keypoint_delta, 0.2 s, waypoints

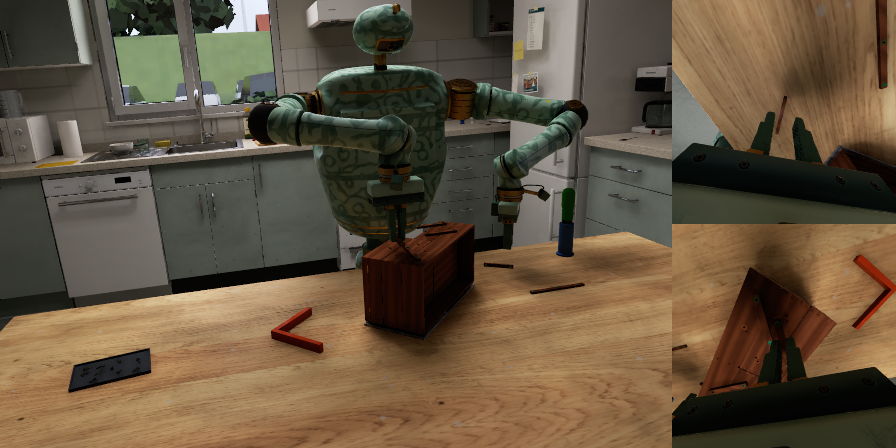R 109 337 1043, 1 100 0, -98 1 -18, 9. L 435 465 1309, -1 100 0, -39 0 -92, 26. Base. Camera 538, -2 28 96, 100 7 0

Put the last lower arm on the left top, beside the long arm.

R500499500492501499509501502 L499515500502501499502501499 B500500500
